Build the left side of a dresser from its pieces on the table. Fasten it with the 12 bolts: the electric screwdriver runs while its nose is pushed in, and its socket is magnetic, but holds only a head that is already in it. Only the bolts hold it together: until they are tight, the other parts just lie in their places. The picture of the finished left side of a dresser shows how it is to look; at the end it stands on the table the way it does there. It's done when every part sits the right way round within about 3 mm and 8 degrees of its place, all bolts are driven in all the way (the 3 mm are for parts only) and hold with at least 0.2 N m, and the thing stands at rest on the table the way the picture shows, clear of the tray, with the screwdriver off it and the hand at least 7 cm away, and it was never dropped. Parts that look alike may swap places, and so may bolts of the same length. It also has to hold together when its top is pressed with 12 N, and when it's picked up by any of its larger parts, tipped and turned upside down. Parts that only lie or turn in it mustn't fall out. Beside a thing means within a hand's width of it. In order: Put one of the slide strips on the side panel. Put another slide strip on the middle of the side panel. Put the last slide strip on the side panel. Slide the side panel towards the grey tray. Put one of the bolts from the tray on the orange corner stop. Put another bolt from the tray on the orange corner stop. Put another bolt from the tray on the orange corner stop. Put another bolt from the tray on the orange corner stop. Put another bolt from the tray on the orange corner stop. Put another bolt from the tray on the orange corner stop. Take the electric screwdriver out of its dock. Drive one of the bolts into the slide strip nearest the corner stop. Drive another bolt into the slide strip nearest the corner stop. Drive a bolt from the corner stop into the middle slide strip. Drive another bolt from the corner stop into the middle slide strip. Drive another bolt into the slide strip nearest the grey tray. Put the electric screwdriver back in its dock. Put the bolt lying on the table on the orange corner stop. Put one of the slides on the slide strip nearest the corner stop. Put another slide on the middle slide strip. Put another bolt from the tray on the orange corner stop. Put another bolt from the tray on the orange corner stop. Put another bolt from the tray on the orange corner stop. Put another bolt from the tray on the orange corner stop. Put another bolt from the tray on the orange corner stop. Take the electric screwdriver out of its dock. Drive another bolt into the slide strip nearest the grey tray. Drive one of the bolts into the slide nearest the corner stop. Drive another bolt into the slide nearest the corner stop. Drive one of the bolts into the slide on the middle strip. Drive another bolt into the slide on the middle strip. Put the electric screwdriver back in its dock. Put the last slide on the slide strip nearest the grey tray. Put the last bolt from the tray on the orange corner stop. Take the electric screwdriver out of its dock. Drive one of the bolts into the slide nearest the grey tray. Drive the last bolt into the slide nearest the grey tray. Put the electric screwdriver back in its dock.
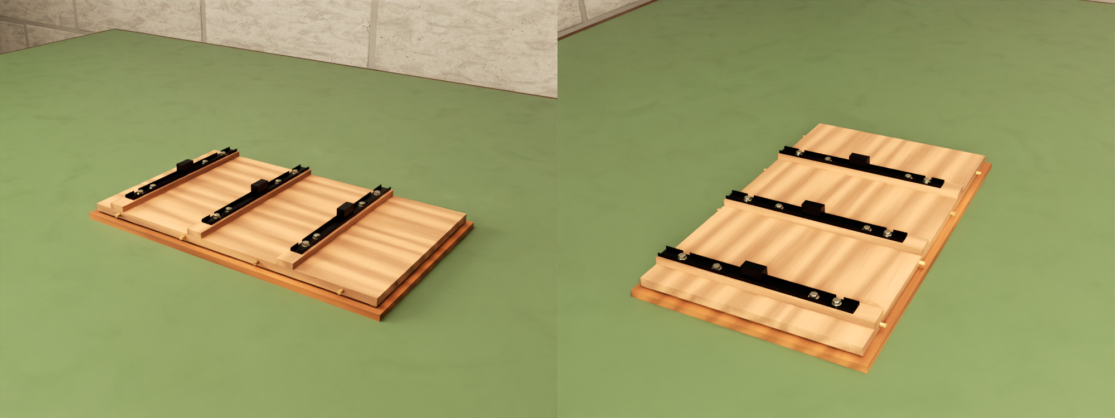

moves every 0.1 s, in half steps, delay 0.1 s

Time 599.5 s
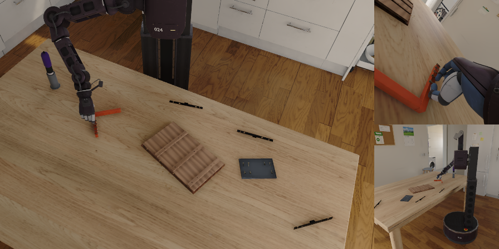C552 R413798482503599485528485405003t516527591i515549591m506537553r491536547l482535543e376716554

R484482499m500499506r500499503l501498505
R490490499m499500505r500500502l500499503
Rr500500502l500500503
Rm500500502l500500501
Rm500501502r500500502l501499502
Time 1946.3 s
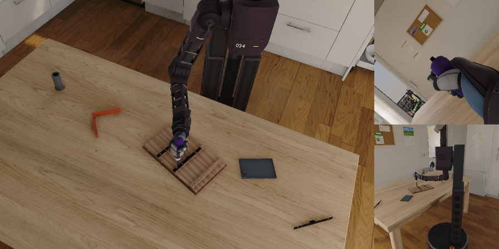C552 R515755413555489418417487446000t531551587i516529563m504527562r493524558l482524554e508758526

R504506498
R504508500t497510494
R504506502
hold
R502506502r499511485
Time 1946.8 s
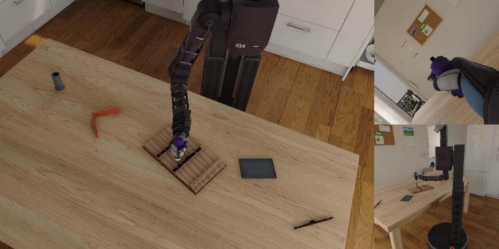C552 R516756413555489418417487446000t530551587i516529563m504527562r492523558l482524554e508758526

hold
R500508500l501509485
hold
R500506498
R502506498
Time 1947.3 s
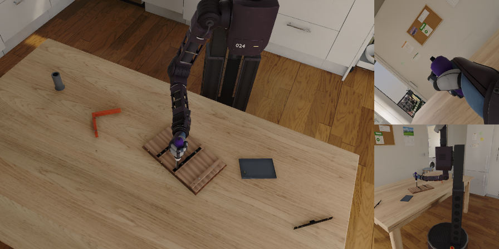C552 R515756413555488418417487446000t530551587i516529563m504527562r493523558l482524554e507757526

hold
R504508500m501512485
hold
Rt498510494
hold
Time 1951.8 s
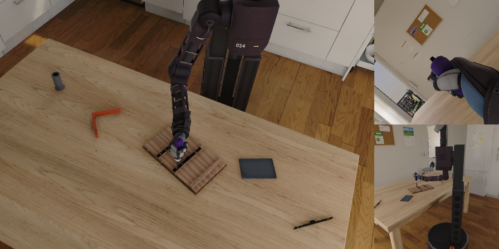C552 R516757413555489418417487446000t530551587i516529563m505527562r493523558l482524554e508757526

Rr500511485
hold
hold
hold
Ri500509479
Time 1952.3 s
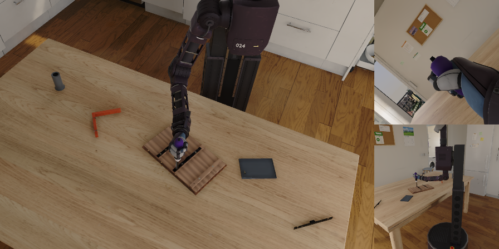C552 R515757413555489418417487446000t530551587i516529563m505527562r493524558l482524554e508757526

Rr499511485
hold
hold
hold
hold
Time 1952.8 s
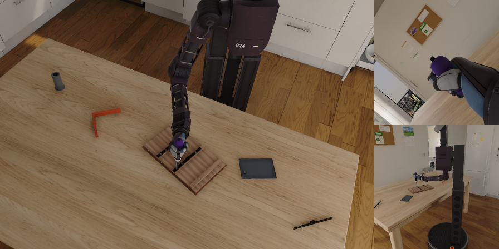C552 R515757413555489418417487446000t530551587i516529563m505527562r493523558l482524554e508757526

hold
R514506507496500506500r498511485
R533502521487500519500
R548504532478500528500l501509484
R553508538475500534500
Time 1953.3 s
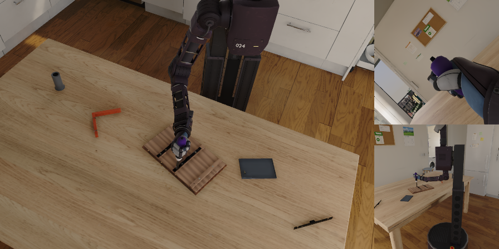C552 R519757415556489418418478447000t530551587i516529563m505527562r492523558l482524554e508757527

R553516538473500534500
R553520538473498534500i501509479
R542518531480498527500
R525506518489498515500
R510494505
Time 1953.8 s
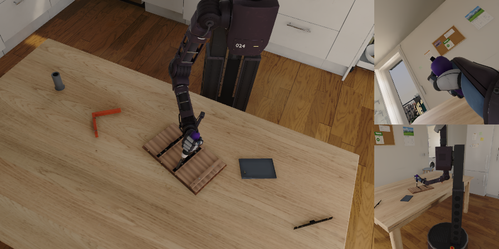C552 R530760424560489421429447454000t530551587i516529563m505527562r492523558l482524554e508757528

R504484502500500500500
R504482502t498510494
Rr499512486
hold
hold
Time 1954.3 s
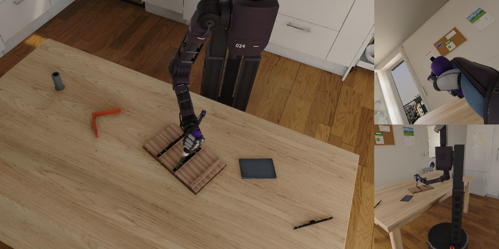C552 R531757424560488421429447454000t530551587i516529563m505527562r493524558l482524554e508757529

Rl502510485
hold
Rr500511485
hold
hold
hold
hold
Rr499511485
hold
hold
hold
hold
Rt499510494
hold
Rr498511485l501510485
hold
hold
hold
hold
Rt498510494
hold
hold
Rr499511485l501510486
hold
hold
hold
Rt497510494
hold
hold
Rr500511485
hold
hold
hold
hold
hold
Rr499511485
Rl501509485
hold
hold
hold
hold
hold
hold
hold
Rr498511485
hold
Rt498510494
hold
hold
hold
Rr499511485
hold
hold
hold
hold
hold
hold
Rr500511485
hold
hold
hold
hold
hold
hold
Rr499511485
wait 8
Rr498511485
hold
Rt499510494
hold
hold
hold
Rr499511485
Ri501509479
Rt498510494
hold
hold
hold
hold
Rr500511485
hold
hold
Rt497510494
hold
hold
hold
Rr499511485
hold
hold
hold
Rl501509484
hold
hold
hold
Rr498511485
Rt498510494
hold
hold
Rl502510485
hold
hold
Rr499511485
hold
hold
hold
R500488500
R498474500502500504500
R485478515507494513500r500511485
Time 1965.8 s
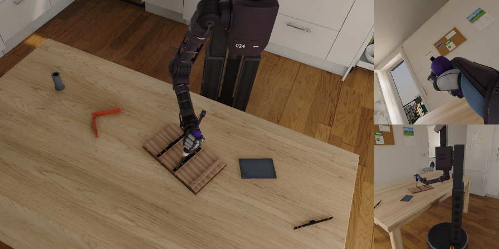C552 R531757424560488421429447454000t530551587i516529563m505527562r492523558l482524554e508757529

R467496536514488527500
R450518556521482538500
R439532568523480544500
R436542573525478544500
R438546572523478544500
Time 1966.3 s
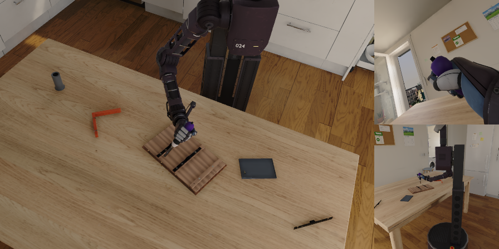C552 R522758433567511427446440441000t530551587i516529563m505527562r493524558l482524554e491748538

R439546570523480542500
R436546571521480542500r499511485
R434546571521482540500
R434546573519482538500
R434546571519482536500l501510486
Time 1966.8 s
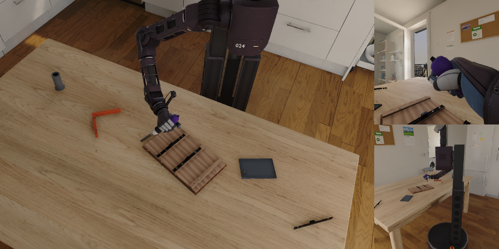C552 R507771452568547444478439423000t530551587i516529563m505527562r493524558l482524554e471727544

R434544571519484536500
R433546569519484536500
R433544569518484533500m501512485r498511485
R431540567518484531500i500509479
R427538569518486531500
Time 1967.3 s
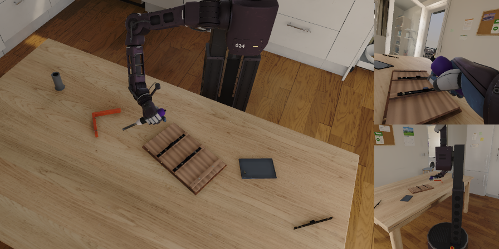C552 R490783469558572462505450414000t530551587i516529563m505527562r493524558l482524554e463711543

R425540569516486531500
R422540570516486531500
R427538567516486529500m500512485
R433536561514488527500
R442532552512490525500
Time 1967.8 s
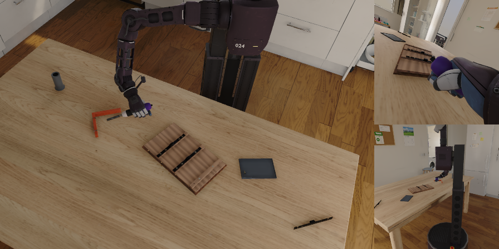C552 R472793487542588479526466410000t530551587i516529563m505527562r492523558l482524554e460705541

R450528546510492521500
R459528533509494515500m499512486r499511485
R470534520505496510500l501509485
R481534507
R490528501i501509479
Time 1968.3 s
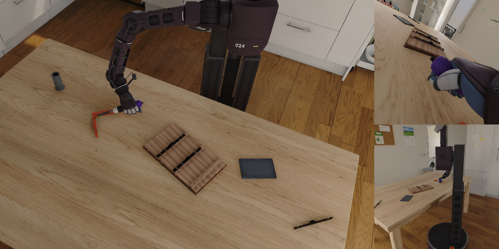C552 R460801497531594488536477410000t530551587i516529563m504527562r492523558l482524554e461709541

R496516498
hold
hold
hold
Rr500511485
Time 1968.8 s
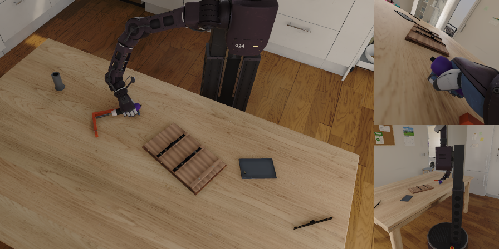C552 R459805497530595488536477410000t530551587i516529563m504527562r493523558l482524554e463714540

hold
Rt499510494
hold
Rm500512485
hold
hold
Rr499511485
hold
Rt498510494
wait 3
Rr498511485
hold
hold
Rt497510494m501512486
R500496500
R498496502
R496496502
hold
Rm500512486
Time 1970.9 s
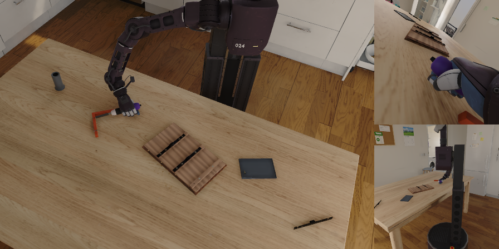C552 R458805497530595488536477410000t530551587i516529563m505527562r492523558l482524554e463714540

Rr499511485
hold
Rm499512486
hold
hold
R502496498
hold
hold
Rr500511485
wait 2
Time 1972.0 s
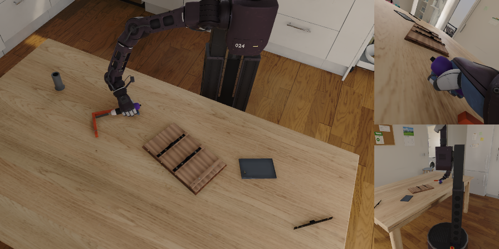C552 R458805497530595488536477410000t530551587i516529563m504527562r493523558l482524554e463714540

hold
Rt498510494
hold
Rm500512485
Rr499511485
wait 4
R500498500
R498498500
Rr498511485l501509484
hold
R498498498
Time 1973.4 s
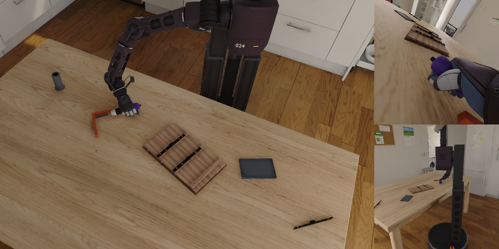C552 R458805497530595488536477410000t530551587i516529563m505527562r493523558l482524554e463714540

hold
hold
R500498498
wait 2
R498496500m501512486
Rr499511485
R500496500
hold
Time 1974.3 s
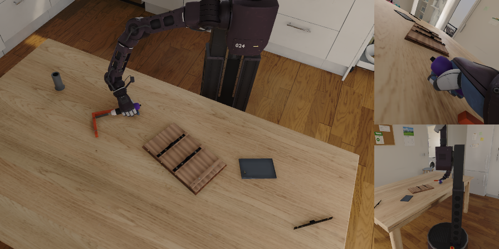C552 R458805497530595488537477410000t530551587i516529563m505527562r492523558l482524554e463715540

Rl501510485
Rm500512486
hold
Rm499512486
hold
Rt499510494
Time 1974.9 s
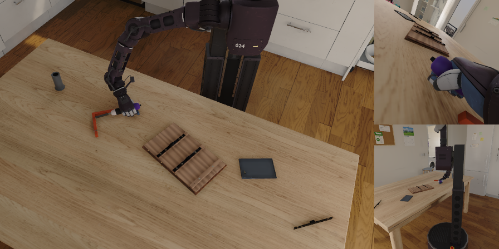C552 R458805497530595488536477410000t530551587i516529563m505527562r493523558l482524554e463714540

Rr500512486
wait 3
Rr499511485
Rl502510485
Rt498510494
hold
hold
Rr498511485
hold
hold
Rt497510494
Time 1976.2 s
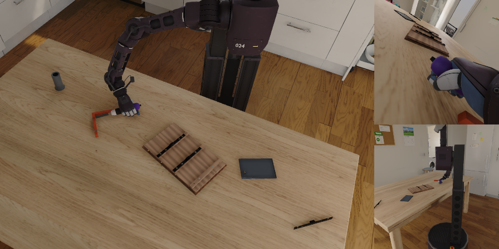C552 R458805497530595488536477410000t531551587i516529563m504527562r493524558l482524554e463714540

hold
Rl501510485
R500498500504500502500
R498498502512498505500
R498498504518498505500
R498498506520498505500m500512485
R498498506517498507500r499511485
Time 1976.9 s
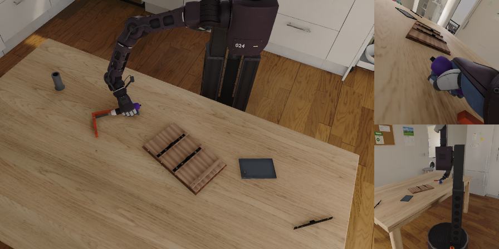C552 R458805498528596494538483409000t530551587i516529563m504527562r492524558l482524554e462712539

R498496504517496507500
R500496500508498503500
R500496496494502498500
R503496492482502495500
R503496492478502494500
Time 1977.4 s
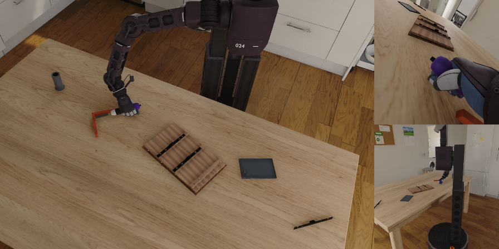C552 R457805499526596502539492408000t530551587i516529563m505527562r493524558l482524554e461709537

R503496492478504494500
R501496492478504494500
R503496492478504494500
R503496490478504494500
R505496492478504494500
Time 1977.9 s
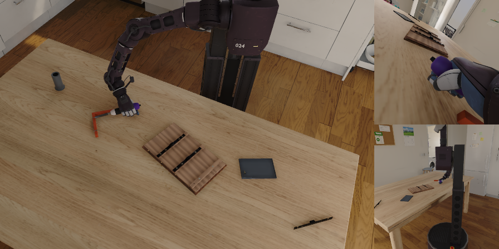C552 R457805497531594485536474410000t530551587i516529563m505527562r493524558l482524554e464716540

R503496492478504494500
R502498494484502495500
R500498496l500509486
R500498498498500500500r500511485
Rt498510494
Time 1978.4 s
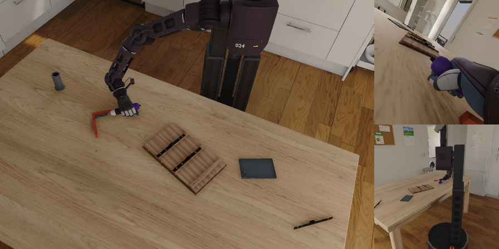C552 R458805495534589471532459415000t530551587i516529563m505527562r493523558l482524554e468723541

hold
hold
Rr499511485
hold
Rm501512486
Rl501510486
hold
Rm500512486
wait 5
Rr498511485
hold
Rm499512486l502510485
hold
Rr499511485
hold
hold
R504496500l501509485
hold
R506496500m500512486
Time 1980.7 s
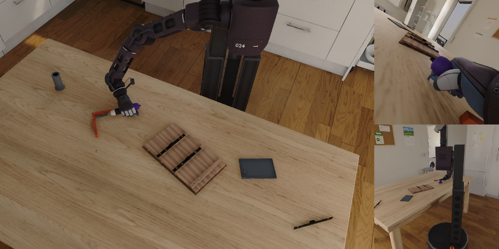C552 R458805495534589470532459415000t530551587i516529563m504527562r492523558l482524554e468723541

R508496501
R512496503
R512496503
R512494501
hold
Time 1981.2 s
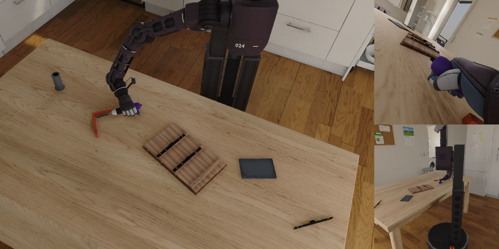C552 R459804495535589470532459414000t530551587i516529563m504527562r492523558l482524554e468722542

R506496500r500511485
hold
hold
hold
Rr499511485
Rm501512486
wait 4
Rm500512486
hold
hold
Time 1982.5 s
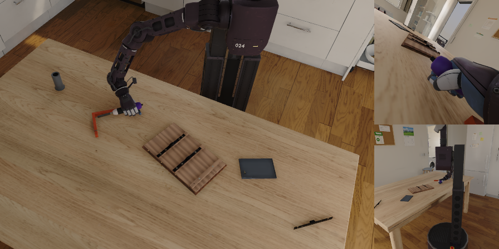C552 R460804495535589470532459415000t531551587i516529563m505527562r493524558l482524554e467721543

hold
Rm499512486
hold
Rr498511485
hold
hold
hold
Rr499511485
hold
hold
hold
Rm500512486
hold
hold
hold
hold
Rm501512486r500511485
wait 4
Rt499510494
Rr499511485
Ri501509479m499512485
hold
hold
